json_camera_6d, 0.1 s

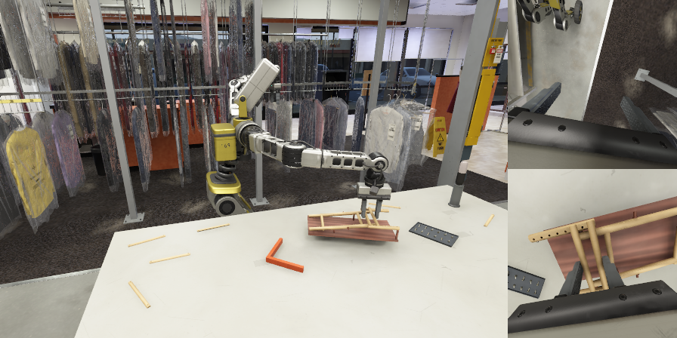R 438 172 1056, 2 94 34, -99 -4 16, 37. L 144 -463 1922, 1 94 34, -26 -32 91, 110. Base. Camera 630, -2 -94 -34
{"right": {"position": [0.438, 0.172, 1.056], "rotation": [-0.162, 0.335, -0.928, -0.987, -0.036, 0.159], "gripper": 0.037}, "left": {"position": [0.144, -0.463, 1.922], "rotation": [-0.967, 0.100, -0.235, -0.255, -0.324, 0.911], "gripper": 0.110}, "base": [0.000, 0.000, 0.000]}

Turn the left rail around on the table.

{"right": {"position": [0.428, 0.168, 1.056], "rotation": [-0.037, 0.340, -0.940, -0.999, 0.007, 0.041], "gripper": 0.000}, "left": {"position": [0.144, -0.463, 1.922], "rotation": [-0.967, 0.100, -0.235, -0.255, -0.324, 0.911], "gripper": 0.110}, "base": [0.000, 0.000, 0.000]}
